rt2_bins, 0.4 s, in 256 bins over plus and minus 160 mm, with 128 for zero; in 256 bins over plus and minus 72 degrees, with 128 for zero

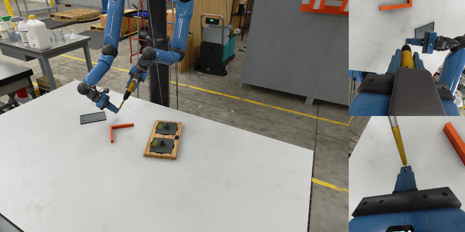R 496 -174 35, -16 68 -72, 99 14 -8, 2. L 495 -67 194, 15 -49 -86, 1 -87 50, 31. Base. Camera 1657 290 791, -83 -8 -55, -9 100 1

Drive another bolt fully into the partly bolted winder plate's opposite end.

0 127 128 129 129 122 116 254 127 128 127 128 128 128 255 128 128 128
